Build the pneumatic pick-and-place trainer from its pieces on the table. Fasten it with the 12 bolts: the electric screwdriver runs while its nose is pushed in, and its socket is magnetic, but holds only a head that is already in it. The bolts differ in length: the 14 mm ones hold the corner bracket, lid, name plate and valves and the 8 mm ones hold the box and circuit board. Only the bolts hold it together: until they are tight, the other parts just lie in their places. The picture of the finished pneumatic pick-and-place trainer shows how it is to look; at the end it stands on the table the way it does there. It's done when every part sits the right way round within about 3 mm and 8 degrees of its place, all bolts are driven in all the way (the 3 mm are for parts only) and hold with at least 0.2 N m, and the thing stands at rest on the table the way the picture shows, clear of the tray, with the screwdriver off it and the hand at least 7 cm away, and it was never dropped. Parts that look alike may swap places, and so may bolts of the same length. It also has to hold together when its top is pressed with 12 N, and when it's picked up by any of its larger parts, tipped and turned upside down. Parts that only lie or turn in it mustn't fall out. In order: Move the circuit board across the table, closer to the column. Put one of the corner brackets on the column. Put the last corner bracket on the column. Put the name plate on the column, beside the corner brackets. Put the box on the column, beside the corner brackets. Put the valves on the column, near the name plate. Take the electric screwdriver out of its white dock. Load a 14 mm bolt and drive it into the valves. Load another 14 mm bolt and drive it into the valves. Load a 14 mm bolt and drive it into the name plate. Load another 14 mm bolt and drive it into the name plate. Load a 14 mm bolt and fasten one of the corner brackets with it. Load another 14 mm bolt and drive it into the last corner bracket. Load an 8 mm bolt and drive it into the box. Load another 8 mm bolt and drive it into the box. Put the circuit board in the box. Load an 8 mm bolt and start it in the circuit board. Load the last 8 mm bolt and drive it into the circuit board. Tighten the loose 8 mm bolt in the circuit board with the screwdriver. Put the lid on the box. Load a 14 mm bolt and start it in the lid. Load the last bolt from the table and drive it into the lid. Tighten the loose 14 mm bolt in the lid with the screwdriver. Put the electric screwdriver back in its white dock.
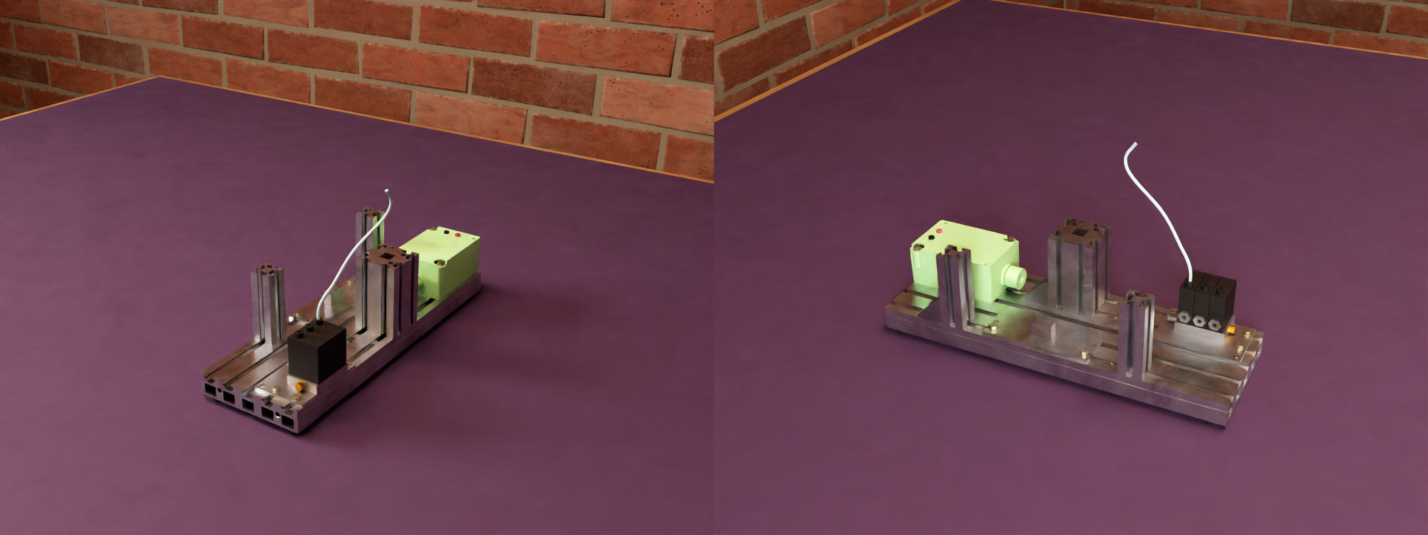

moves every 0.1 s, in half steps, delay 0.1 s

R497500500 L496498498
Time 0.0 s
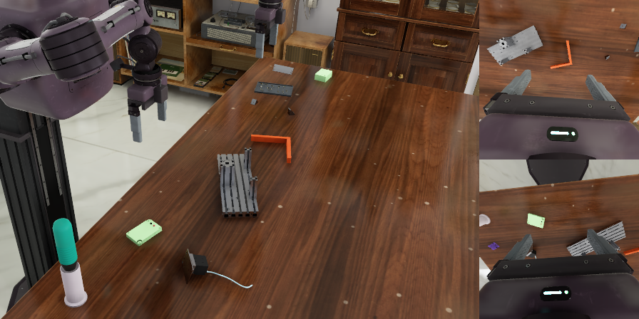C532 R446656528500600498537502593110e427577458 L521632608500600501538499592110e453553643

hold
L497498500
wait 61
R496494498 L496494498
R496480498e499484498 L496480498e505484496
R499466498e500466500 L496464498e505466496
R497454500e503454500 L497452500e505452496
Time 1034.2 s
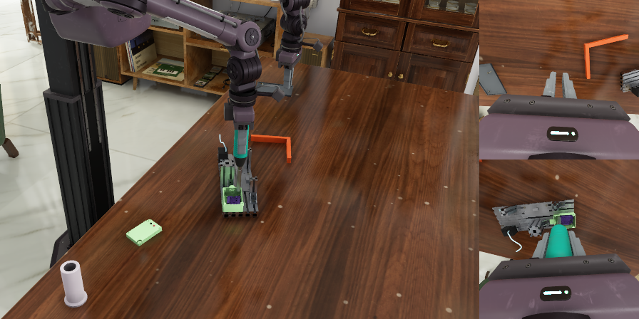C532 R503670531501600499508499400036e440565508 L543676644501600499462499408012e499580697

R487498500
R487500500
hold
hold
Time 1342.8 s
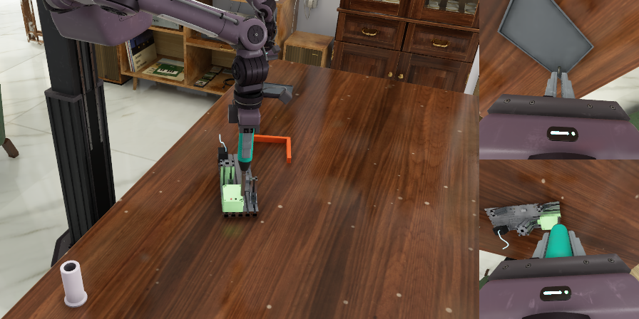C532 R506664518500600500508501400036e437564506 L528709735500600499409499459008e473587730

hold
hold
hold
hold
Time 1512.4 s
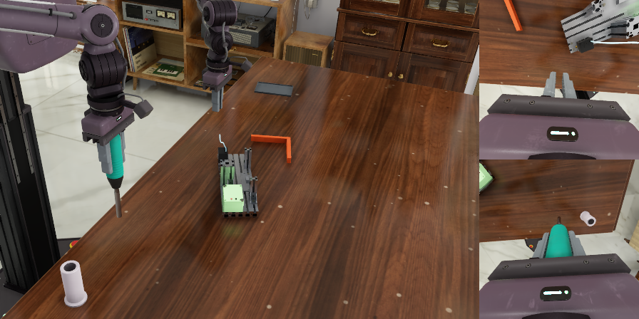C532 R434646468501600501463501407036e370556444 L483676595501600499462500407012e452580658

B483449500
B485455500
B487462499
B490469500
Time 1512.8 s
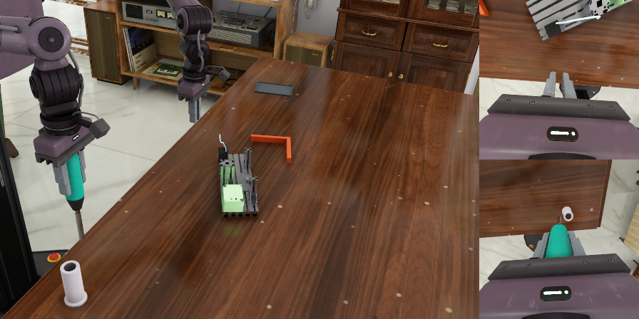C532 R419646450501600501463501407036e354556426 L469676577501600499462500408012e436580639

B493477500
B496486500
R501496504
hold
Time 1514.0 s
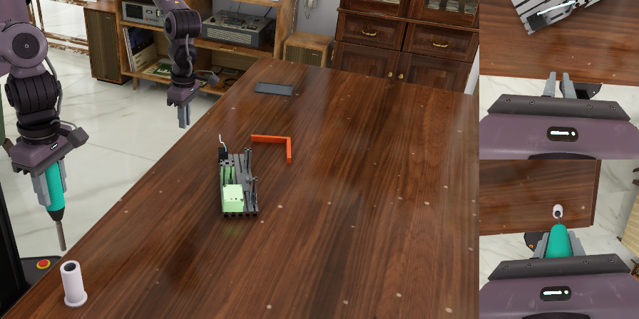C532 R414646443501600501463501407036e347556417 L463676571501600499462499408012e429580631

hold
hold
hold
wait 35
R498504501
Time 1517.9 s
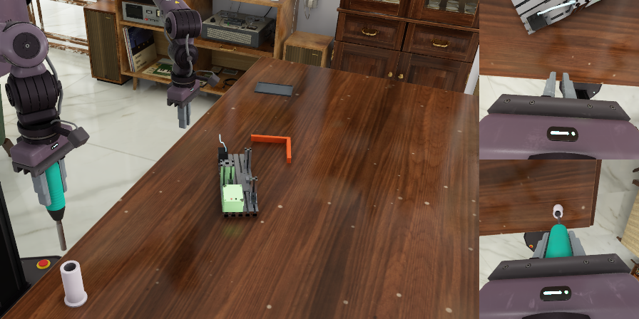C532 R414646443501600501463501407036e347556417 L463676571501600499462499408012e429580631

R498512501
R498524501
R500530503
R501524504
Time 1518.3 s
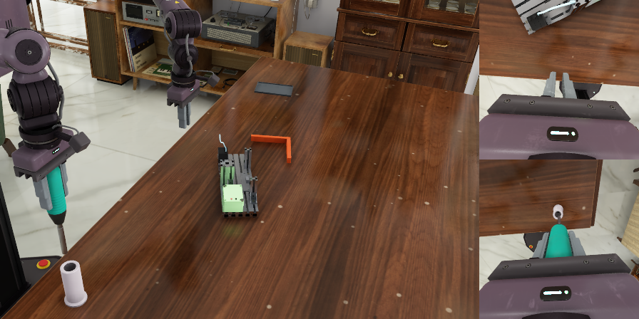C532 R414649443501600501463501407036e348557417 L463676571501600499462499408012e429580631

R501512502
R500504500
hold
hold
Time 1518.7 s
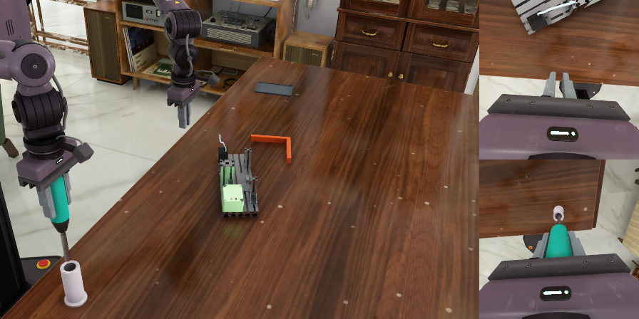C532 R415654444501600501463501407036e350559417 L463676571501600499462499408012e429580631

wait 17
R497498503
R497508503500502500500
R495518504
R495526504
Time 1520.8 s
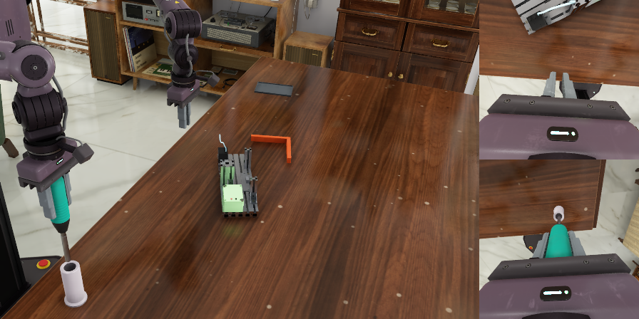C532 R415655444501600501463501407036e350559417 L463676571501600499462499408012e429580631

R497532503
R498534501
R496536501
R498544501
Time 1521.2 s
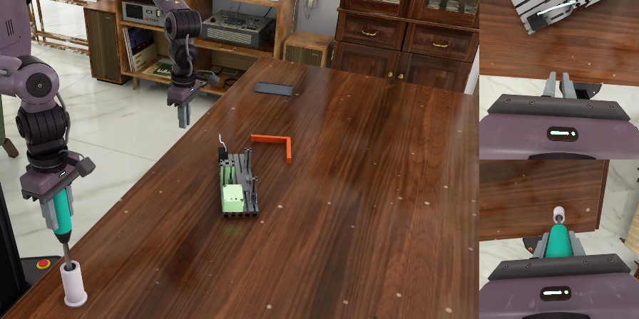C532 R414662444500600501463501407036e352562417 L463676571501600499462499408012e429580631

R500550500
R500548500
R498540501e514530501
R496528501
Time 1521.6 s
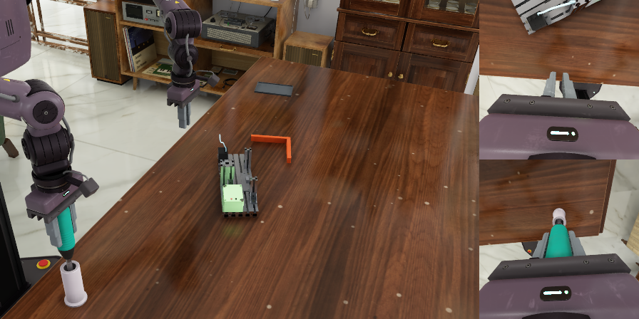C532 R415673444500600501462501407036e355568417 L463676571501600499462499408012e429580631

R496518501
R497514500
R497514500
R496512501
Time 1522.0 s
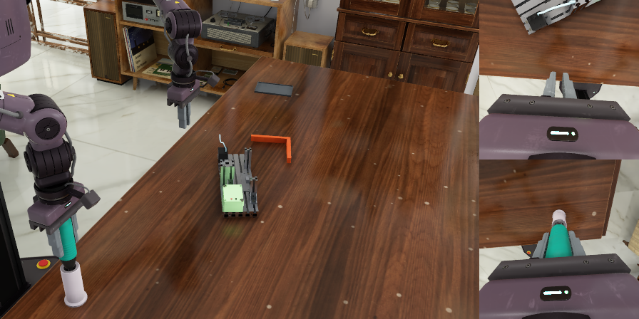C532 R415679444501600501463501407036e356571417 L463676571501600499462499408012e429580631

R498506501
R498500501
hold
hold
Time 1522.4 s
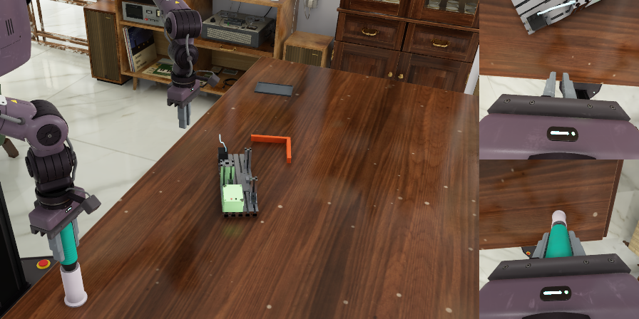C532 R414681444501600501463501407036e357573417 L463676571501600499462499408012e429580631

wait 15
R498500501500500500522
hold
hold
hold
hold
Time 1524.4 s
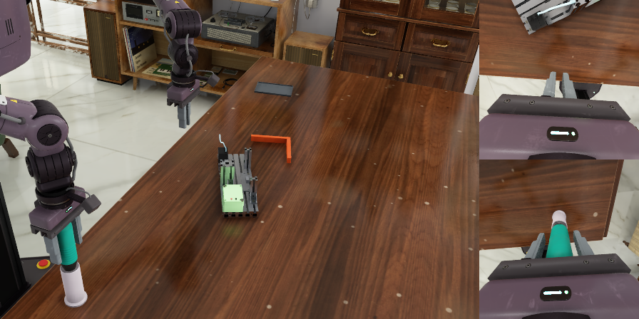C532 R415682444501600500463501407058e357573417 L463676571501600499462499408012e429580631

hold
R497492500 L497490500
R497482500 L497478500
R497462500 L498464501
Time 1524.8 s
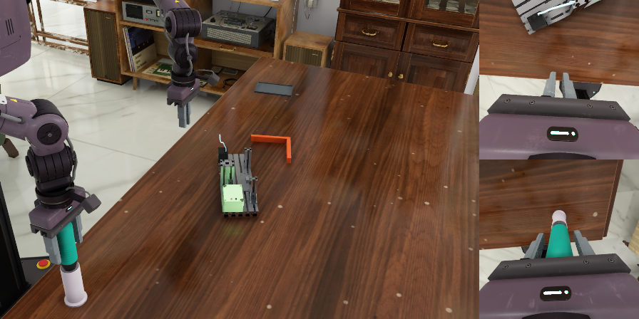C532 R415681444501600501463501407058e357572417 L463675571501600499462499408012e429580631

R497440503 L498450501e500476500
R497422503e487468500 L498448501e500468497
R499412498 L499462498
R496418498 L497480500e502488493
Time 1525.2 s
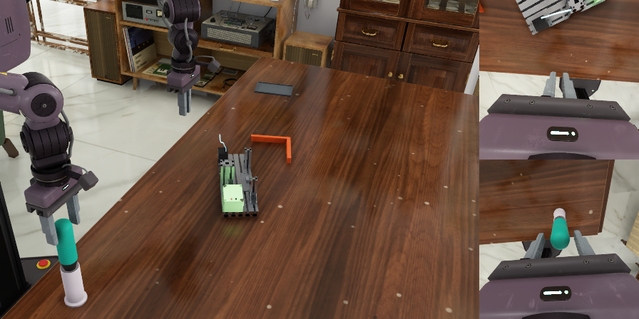C532 R415667445501600501463501407058e354567416 L463665571501600499462499408012e428574632

R500426500
R496448501
R496466501
R497482500e505486503
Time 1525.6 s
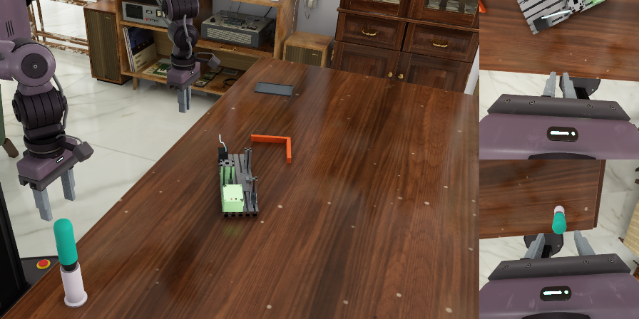C532 R415653444501600501463501407058e349562416 L464663571501600499462499408012e428573632

hold
hold
hold
hold
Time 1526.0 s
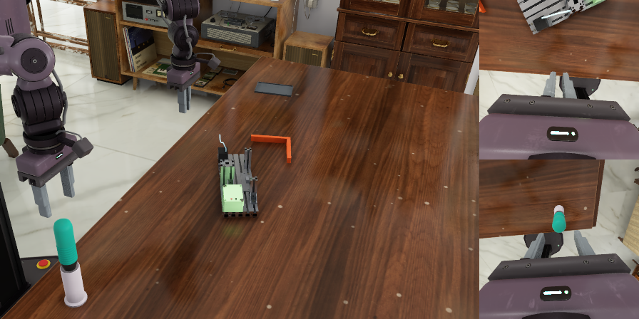C532 R415651444501600501463501407058e349560416 L464664571501600499462499408012e428572631

hold
hold
hold
hold
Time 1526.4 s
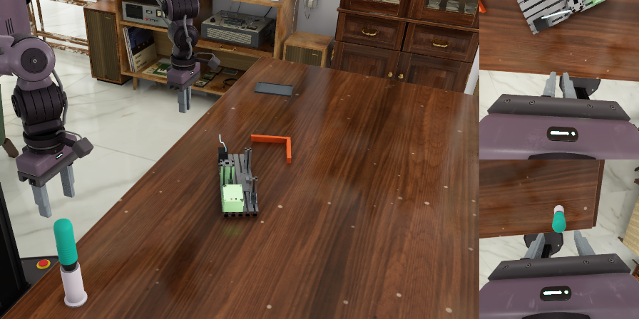C532 R415651444501600501463501407058e349560416 L464664571501600499462499408012e428572631

hold
hold
hold
hold
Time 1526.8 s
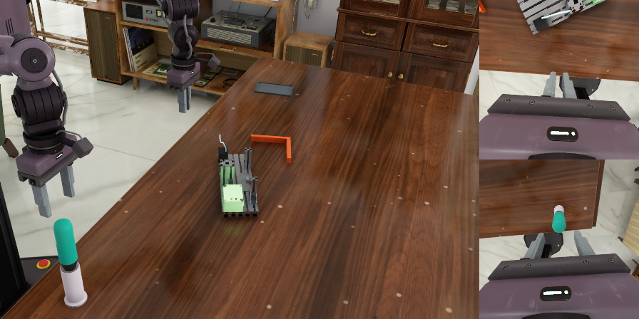C532 R415651444501600501463501407058e349560416 L464664571501600499462499408012e428572631

done
